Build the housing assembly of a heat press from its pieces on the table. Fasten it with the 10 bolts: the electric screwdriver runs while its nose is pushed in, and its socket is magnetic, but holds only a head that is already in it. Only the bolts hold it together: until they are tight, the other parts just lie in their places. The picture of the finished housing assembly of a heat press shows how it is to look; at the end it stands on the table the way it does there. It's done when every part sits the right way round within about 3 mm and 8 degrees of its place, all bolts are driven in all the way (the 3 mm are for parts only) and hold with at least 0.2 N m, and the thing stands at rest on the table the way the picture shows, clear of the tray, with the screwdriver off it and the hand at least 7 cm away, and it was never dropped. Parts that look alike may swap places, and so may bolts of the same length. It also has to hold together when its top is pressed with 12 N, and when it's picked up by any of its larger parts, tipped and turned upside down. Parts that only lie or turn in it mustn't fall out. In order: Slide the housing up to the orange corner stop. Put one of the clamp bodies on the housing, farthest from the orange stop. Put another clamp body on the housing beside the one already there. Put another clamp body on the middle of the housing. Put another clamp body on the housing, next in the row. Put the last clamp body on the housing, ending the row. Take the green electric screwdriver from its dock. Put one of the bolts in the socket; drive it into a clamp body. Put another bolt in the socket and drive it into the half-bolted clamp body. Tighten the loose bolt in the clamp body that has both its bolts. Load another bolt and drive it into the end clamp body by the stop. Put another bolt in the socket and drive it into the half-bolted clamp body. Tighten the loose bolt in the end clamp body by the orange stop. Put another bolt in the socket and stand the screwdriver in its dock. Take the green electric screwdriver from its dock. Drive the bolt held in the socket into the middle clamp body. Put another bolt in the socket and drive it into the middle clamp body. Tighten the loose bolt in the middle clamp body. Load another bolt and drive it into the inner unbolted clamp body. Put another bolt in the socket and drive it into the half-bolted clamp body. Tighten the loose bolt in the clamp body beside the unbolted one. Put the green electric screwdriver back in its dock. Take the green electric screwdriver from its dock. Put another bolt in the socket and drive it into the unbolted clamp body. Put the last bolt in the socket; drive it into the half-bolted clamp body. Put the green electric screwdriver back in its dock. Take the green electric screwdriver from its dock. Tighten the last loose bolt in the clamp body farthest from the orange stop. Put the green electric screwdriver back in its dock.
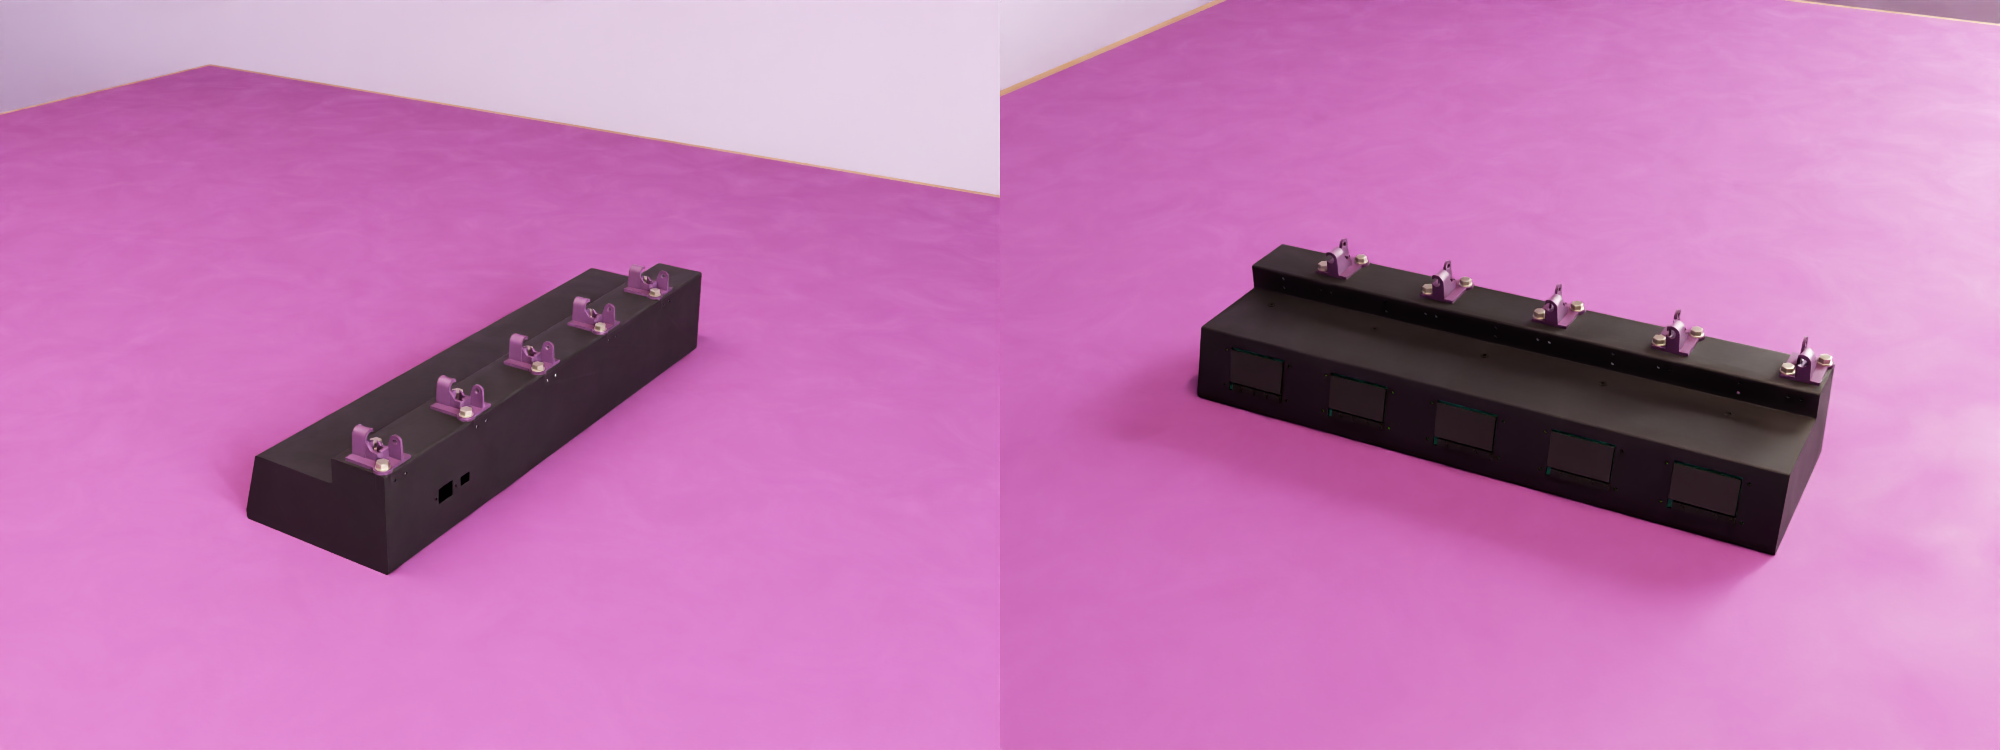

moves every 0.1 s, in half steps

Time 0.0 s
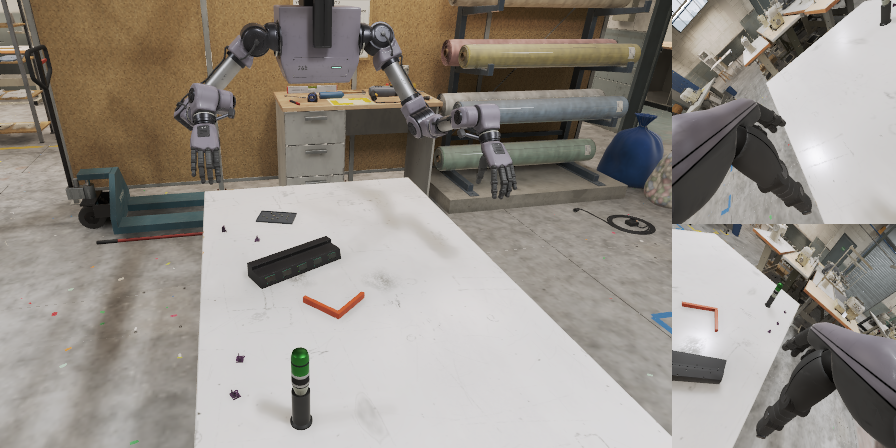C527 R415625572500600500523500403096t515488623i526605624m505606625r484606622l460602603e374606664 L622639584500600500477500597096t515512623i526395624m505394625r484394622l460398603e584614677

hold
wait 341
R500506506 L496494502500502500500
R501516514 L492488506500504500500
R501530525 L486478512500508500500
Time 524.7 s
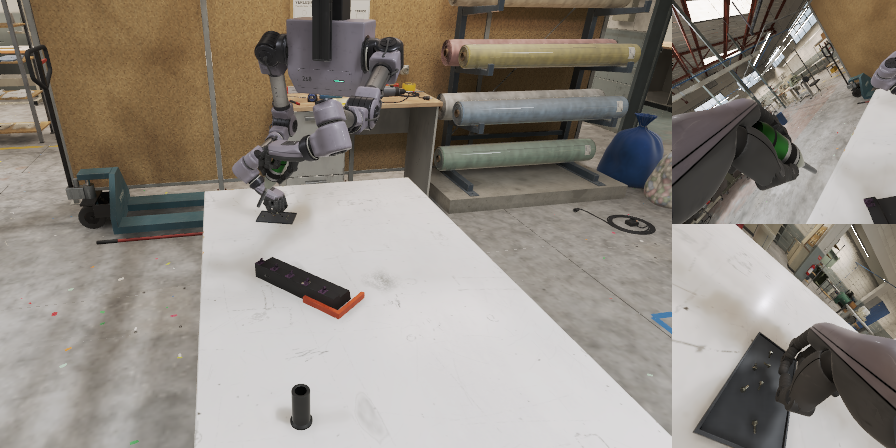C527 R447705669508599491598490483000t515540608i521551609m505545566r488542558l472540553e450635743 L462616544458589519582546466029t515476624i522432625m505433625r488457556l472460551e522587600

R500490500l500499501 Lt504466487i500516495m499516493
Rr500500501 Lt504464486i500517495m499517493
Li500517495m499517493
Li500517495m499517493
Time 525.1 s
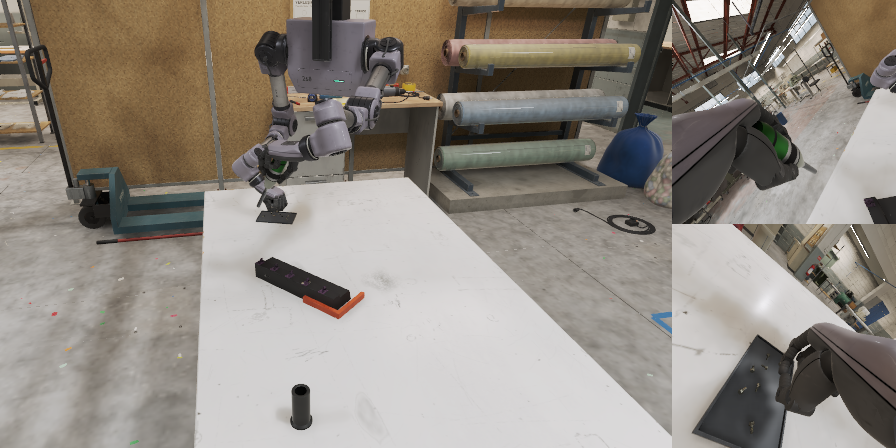C527 R447704669508599491598490483000t515540608i521551609m505544567r488541559l473539554e450635743 L462616544458589519582546466029t514476624i522432625m505433625r488457556l472460551e522587600

Lt504465487i500517495m499517493
Lt504468489i500515496m499515494
Lt504469489i500514496m499515494
Lt504471490i500514496m499514494
Lt504471491i500513496m499514495
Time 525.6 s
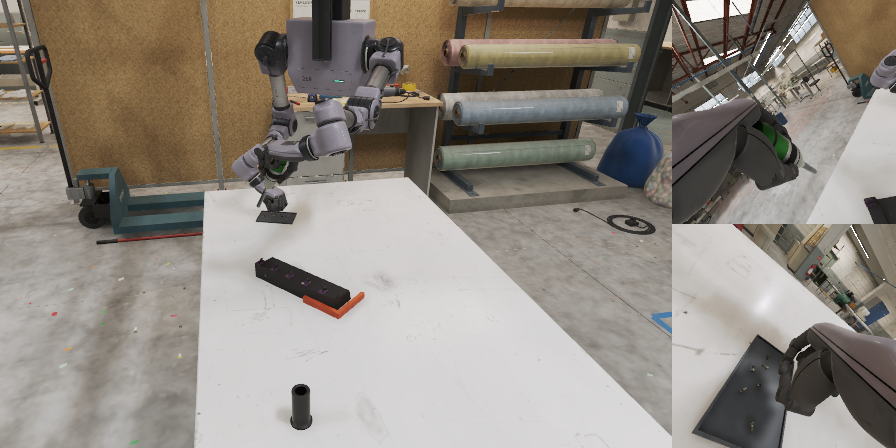C527 R447704669508599491598490483000t515540608i521551609m505544567r488541559l473539554e450635743 L462616544458589519582546466029t514476624i522432625m505433625r488457556l472460551e522587600

Lt503472491i500513496m499513495
Li500513496m499513495
Li500513496m499513495
Lt503471490i500513496m499513494
Rt501504498 Lt504467488i500516496m499515494
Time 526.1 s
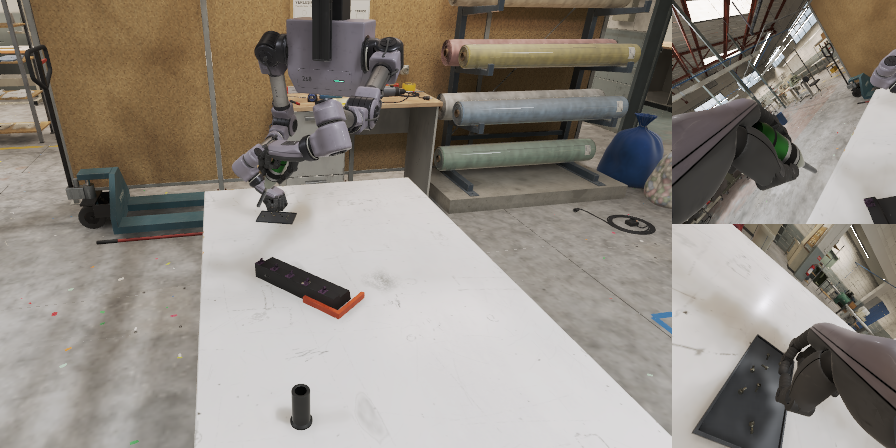C527 R447704669508599491598490483000t515540608i521551609m505544567r488541559l473539554e450635743 L462616544458589519582546466029t515476624i522432625m505433625r488457556l472460551e522587600

Lt504465487i500516495m499516493
Lt504463486i500518495m499517493
Lt504464486i500517495m499517493
Li500517494m499517493
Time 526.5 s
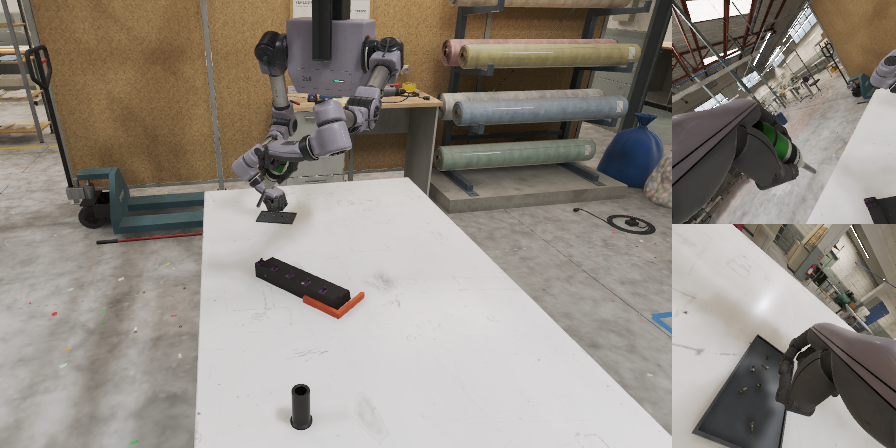C527 R447704669508599491598490483000t515540608i521551609m505544567r488541559l473539554e450635743 L462616544458589519582546466029t514476624i522432625m505433625r488457556l472460551e522587600

Lt504467488i500516495m499516494
R500498497 Lt504468489i500515496m499515494
R499488499 Lt504469489i500514496m499515494
R500476494499500499500 Li500514496m499514494
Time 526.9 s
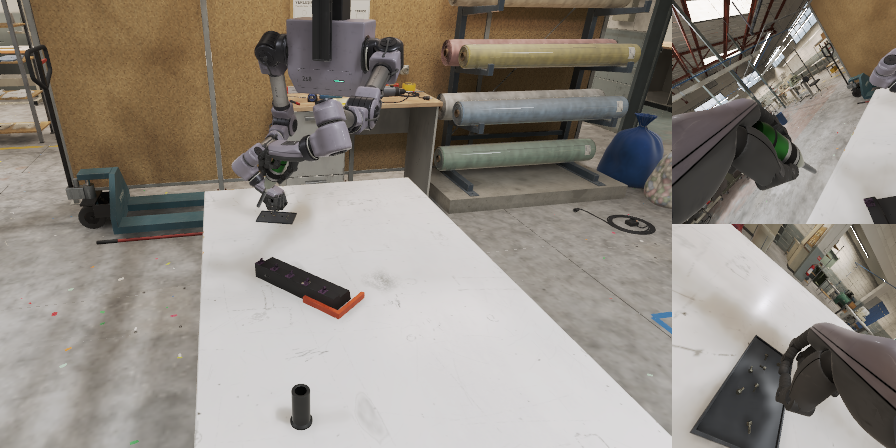C527 R447702668509599491598490483000t515540608i521551609m505544567r488541559l473539554e449634743 L462616544458589519582546466029t514476624i522432625m505433625r488457556l472460551e522587600

R499466480494498497500 Lt504470490i500514496m499514495
R498462460491496498500 Lt504471490i500514496m499514495
R497462438487494496500 Li500513496m499513495
R499464421483492495500 Li500513496m499513494
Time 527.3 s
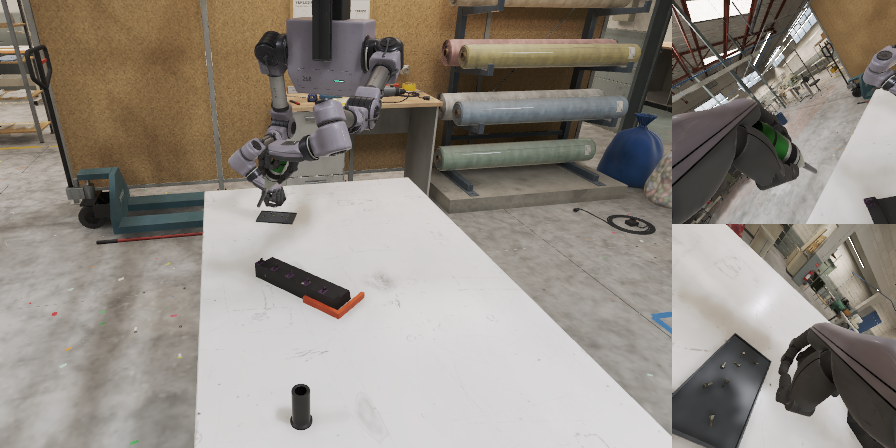C527 R446694658511598483598487488000t515540608i521551609m505544567r488541559l473539554e448636739 L462616544458589519582546466029t515476624i522432625m505433625r488457556l472460551e522587600

R498464412480492495500 Li500513497m499513495
R498464412478492494500 Lt503467489i500515496m499515494
R500466411480492493500 Lt503465487i500516495m499516494
R499468408480492495500 Li500517495m499516493
